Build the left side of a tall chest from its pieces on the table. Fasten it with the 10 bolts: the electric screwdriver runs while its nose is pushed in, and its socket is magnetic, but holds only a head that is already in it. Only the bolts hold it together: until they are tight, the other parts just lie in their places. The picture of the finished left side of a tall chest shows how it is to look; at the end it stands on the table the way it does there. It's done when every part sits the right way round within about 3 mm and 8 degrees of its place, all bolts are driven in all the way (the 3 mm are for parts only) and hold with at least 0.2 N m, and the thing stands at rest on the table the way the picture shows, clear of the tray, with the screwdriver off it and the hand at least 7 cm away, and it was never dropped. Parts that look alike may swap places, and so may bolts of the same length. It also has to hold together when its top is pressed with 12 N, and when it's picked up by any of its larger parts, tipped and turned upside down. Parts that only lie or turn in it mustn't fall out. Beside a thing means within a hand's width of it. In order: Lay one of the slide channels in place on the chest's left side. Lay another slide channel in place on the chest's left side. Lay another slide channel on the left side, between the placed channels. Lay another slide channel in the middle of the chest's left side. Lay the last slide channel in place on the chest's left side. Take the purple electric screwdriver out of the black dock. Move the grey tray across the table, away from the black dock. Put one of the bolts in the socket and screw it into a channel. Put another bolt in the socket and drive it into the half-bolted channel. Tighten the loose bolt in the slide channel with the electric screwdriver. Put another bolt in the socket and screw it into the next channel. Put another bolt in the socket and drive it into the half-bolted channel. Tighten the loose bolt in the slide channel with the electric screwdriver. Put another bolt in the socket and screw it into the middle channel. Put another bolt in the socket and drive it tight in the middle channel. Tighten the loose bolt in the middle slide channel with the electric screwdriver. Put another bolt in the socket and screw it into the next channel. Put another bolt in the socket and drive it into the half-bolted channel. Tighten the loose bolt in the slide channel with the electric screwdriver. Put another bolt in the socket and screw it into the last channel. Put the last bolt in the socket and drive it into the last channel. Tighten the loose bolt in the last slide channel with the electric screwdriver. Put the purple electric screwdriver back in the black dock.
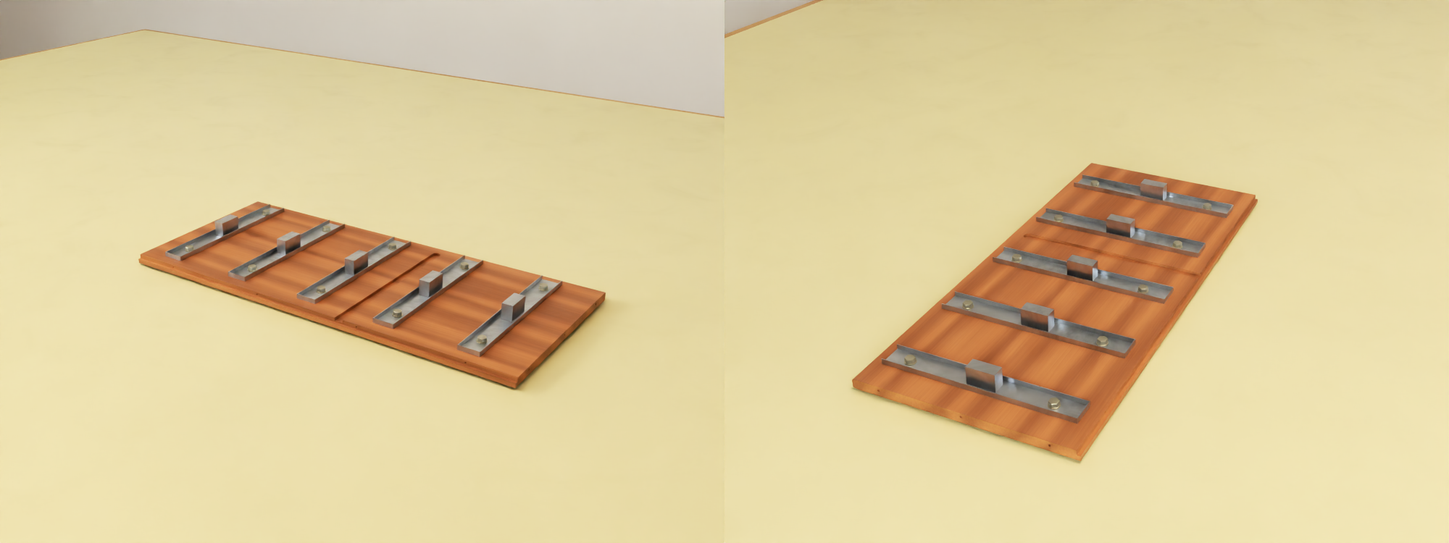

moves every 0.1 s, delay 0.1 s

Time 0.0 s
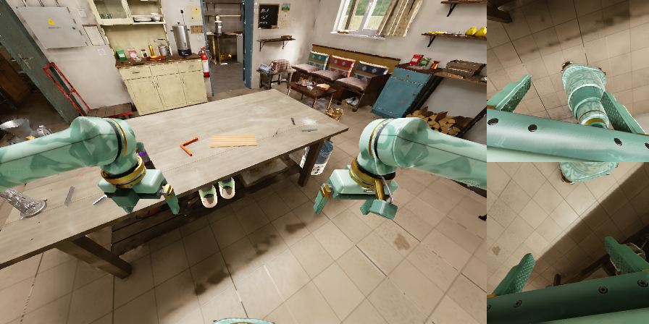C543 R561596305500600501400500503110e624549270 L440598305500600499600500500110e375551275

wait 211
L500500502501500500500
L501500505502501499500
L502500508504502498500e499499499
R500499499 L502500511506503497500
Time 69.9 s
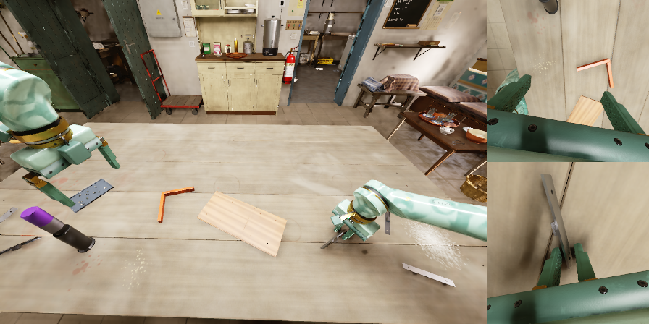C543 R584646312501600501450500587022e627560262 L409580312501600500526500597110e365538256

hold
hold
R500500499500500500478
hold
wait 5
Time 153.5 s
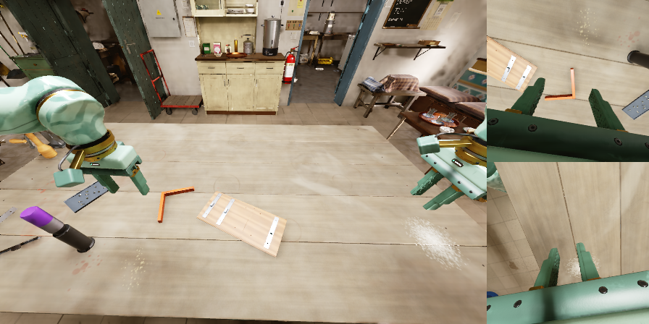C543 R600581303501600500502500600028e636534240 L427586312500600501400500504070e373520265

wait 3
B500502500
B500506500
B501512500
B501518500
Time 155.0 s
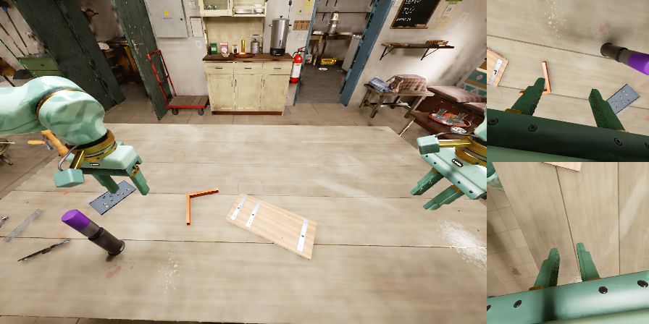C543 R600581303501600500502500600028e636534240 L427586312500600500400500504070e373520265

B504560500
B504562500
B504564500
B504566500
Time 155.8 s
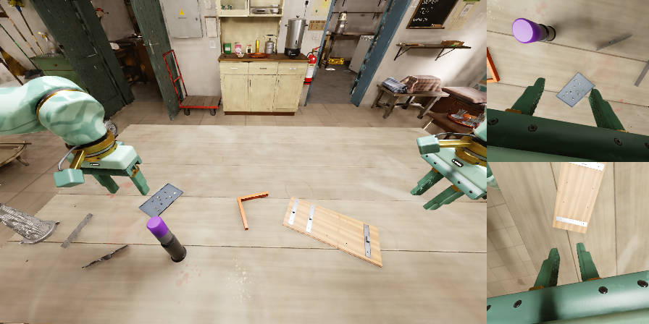C543 R600581303501600500502500600028e636534240 L427586312500600500400500504070e373520265

B503565500
B503563500
B504561500
B504558500
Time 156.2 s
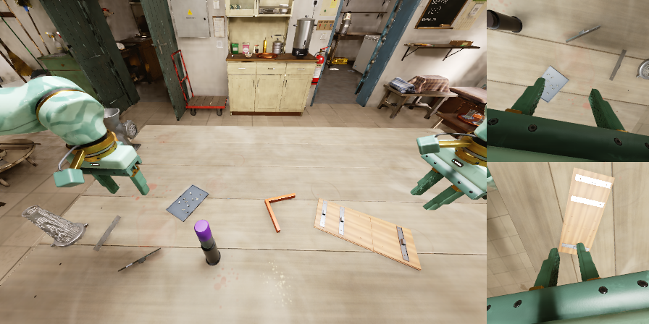C543 R600581303501600500502500600028e636534240 L427586312500600500400500504070e373520265

B503555500
B503551500
B503547500
B502542500
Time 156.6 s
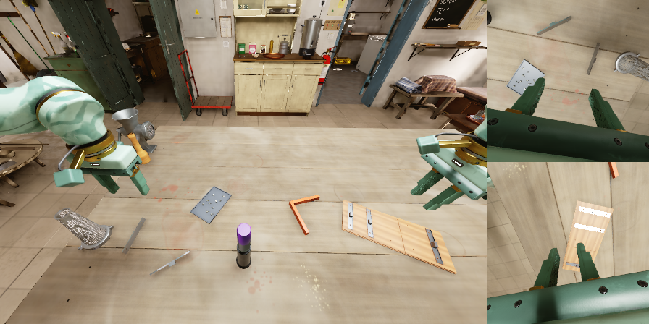C543 R600580303501600500502500600028e636534240 L427586312500600500400500504070e373520265

B502537500
B502532500
B501527500
B501521501
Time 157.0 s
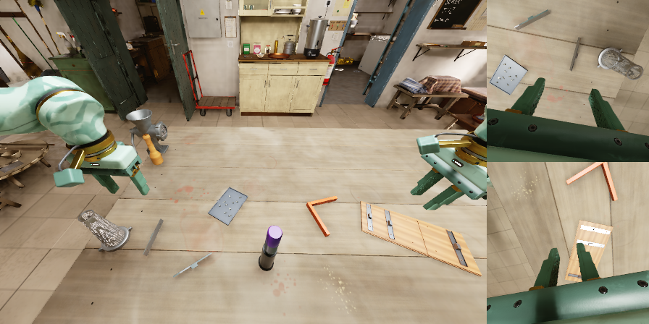C543 R600580303501600500502500600028e636534240 L427586312500600500400500504070e373520265

B501515500
B501508500
hold
hold
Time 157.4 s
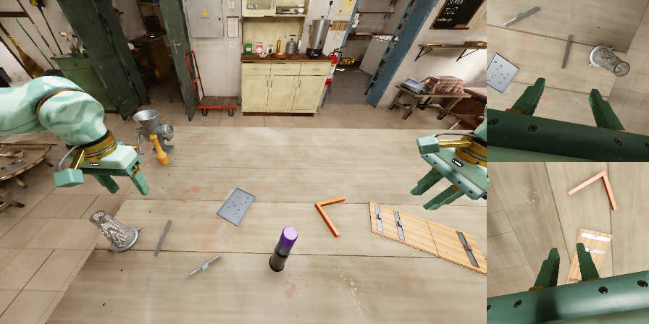C543 R600580303502600500502500600028e636534240 L427586312500600500400500504070e373520265

hold
hold
hold
hold
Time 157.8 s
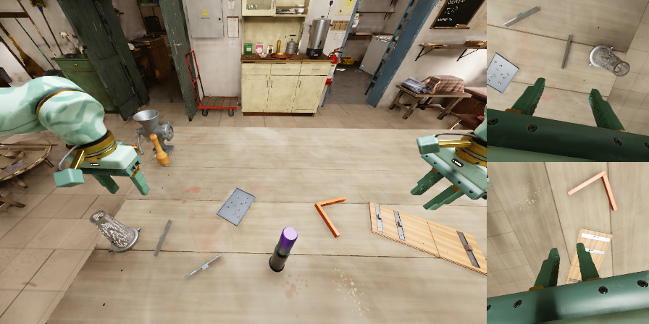C543 R600581303501600500502500600028e636534240 L427586312500600500400500504070e373520265

hold
hold
hold
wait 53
L500501500500500500497
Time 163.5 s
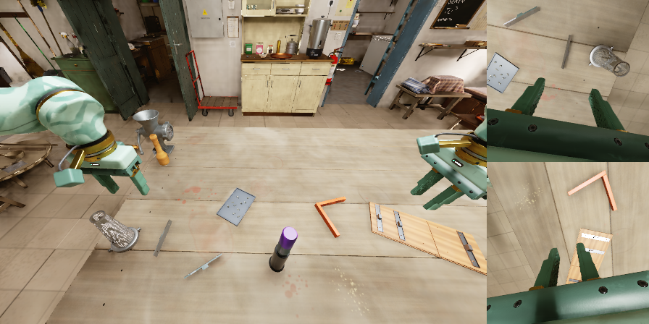C543 R600581303501600500502500600028e636534240 L427586312500600500400500504070e373520265

L500507501
L501516502500500500490
L501529503
L502539505500500500491e501520511
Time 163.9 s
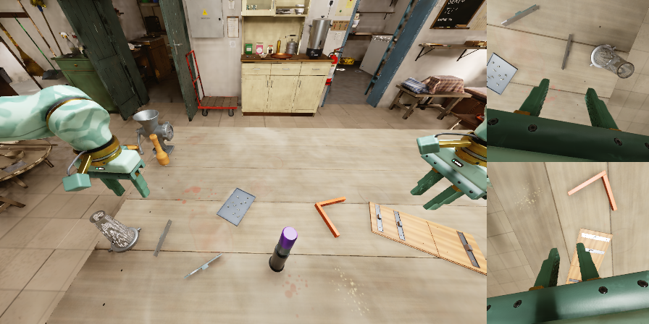C543 R600581303501600500502500600028e636534240 L428591312500600500400500504057e373521266

Re500500500 L502544506
L502546507501501500490e504521514
Re500496500 L503546505
L503548504500501500490e507523514
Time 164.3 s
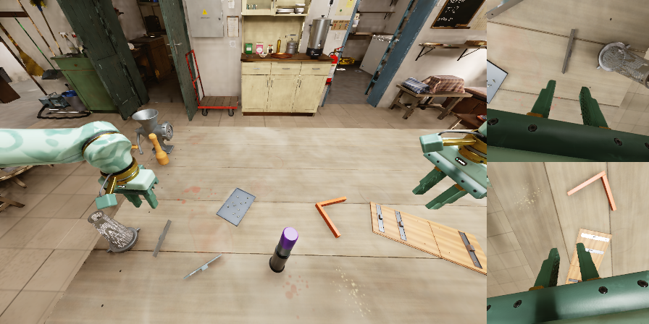C543 R600579302501600500502500600028e636533239 L428609314500600500400500505038e375527271

Re500496499 L503546506
L502548503501500499494e508524514
L501544505
L502535506
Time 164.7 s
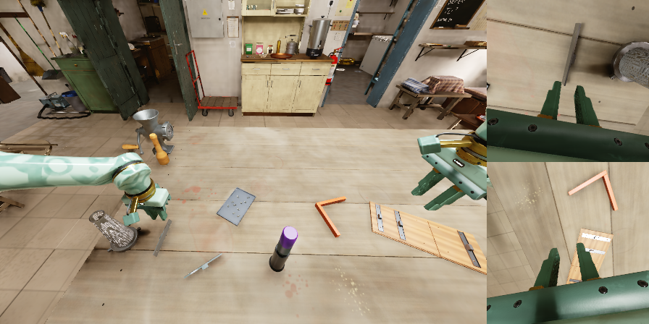C544 R600580302501600500502500600028e636534239 L430630317500600500400500506022e378538278

L502525501
L501513499
L501505500
hold
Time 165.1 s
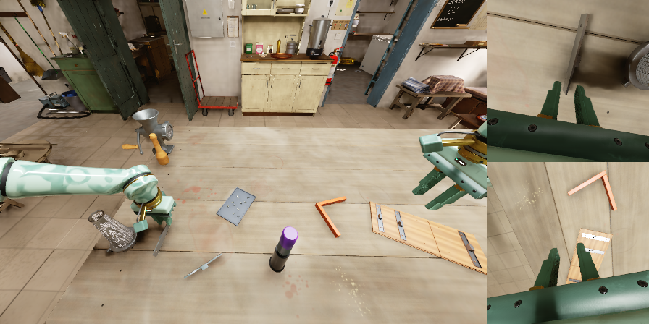C543 R600580302501600500502500600028e636534239 L430639317500600500400500506022e381544281

hold
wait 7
L500501499
L500503499
L500506500500501500500
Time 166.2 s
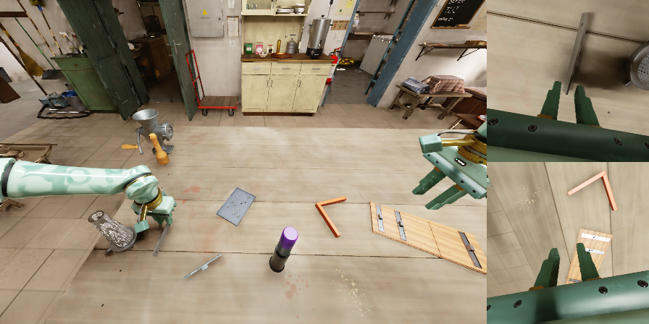C543 R600580302501600500502500600028e636534239 L430639318501600501400501506022e381544281

L500508500
L501510499
L501508499
L500506500
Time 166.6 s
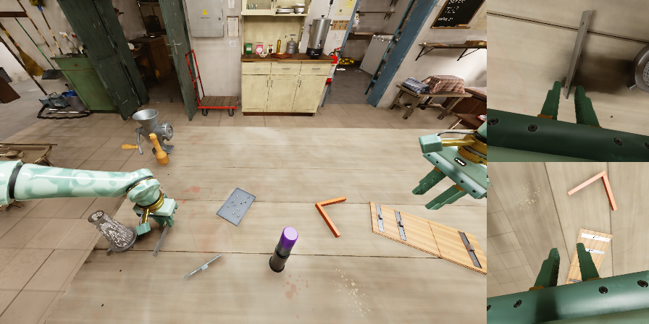C543 R600580302501600500502500600028e636534239 L430643318501600501400501506022e382546282

hold
hold
L500499499
hold
hold
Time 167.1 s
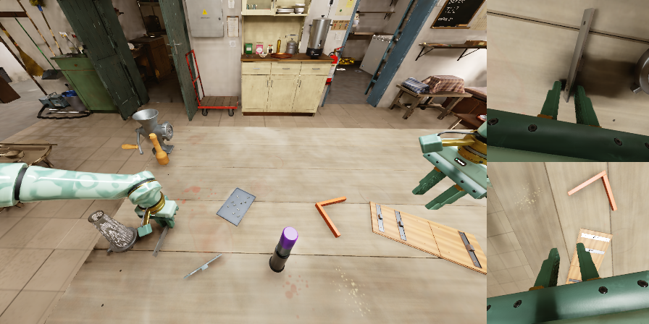C543 R600580302501600500502500600028e636534239 L431644317501600501400501507022e382547283

L500500500
L500502500
L500504500
L500504499
L500504499
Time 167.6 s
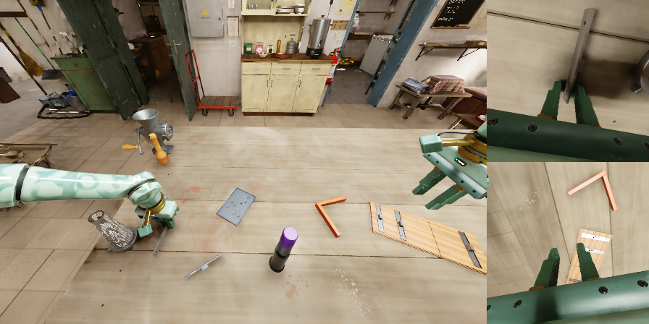C543 R600580302501600500502500600028e636534239 L430645318501600501400501506022e383547283

L500500500
hold
hold
hold
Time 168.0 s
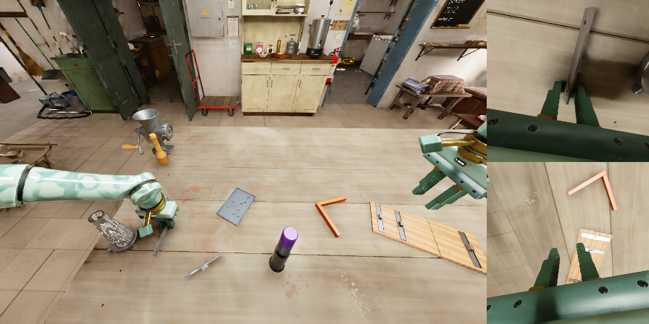C543 R600580302501600500502500600028e636534239 L430646318500600501400500506022e383548283

hold
hold
hold
L500500499500500500478
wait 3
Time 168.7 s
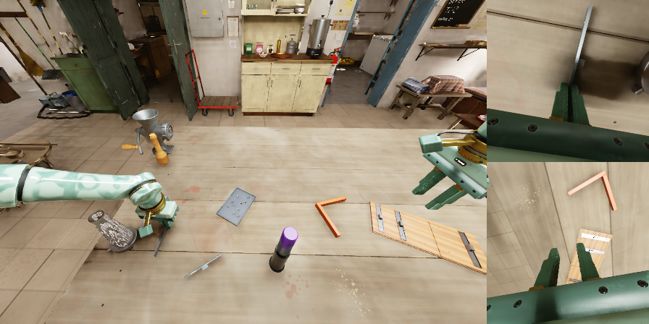C543 R600580302501600500502500600028e636534239 L431646318500600501400500506003e383548283

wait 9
L499500499
R494499500500500502500 L499496499
R485498501500500504500 L500491500
R472497503500500507500 L502483500500503500500
R461497505500500510500 L504476500500506499500
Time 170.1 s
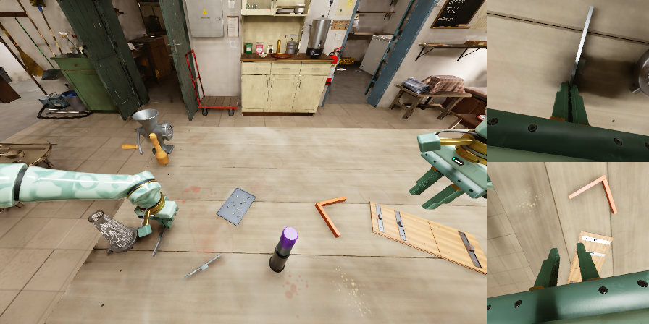C543 R597579303498600500502500600028e636534240 L430644317500600501400500506002e382547282

R453497507501500513500 L511472498501515496500
R449497507501500514500 L520471497501526494500
R448496507501500514500 L527473495502534492500
R448496508500500514500e492493521 L531474495503539490500
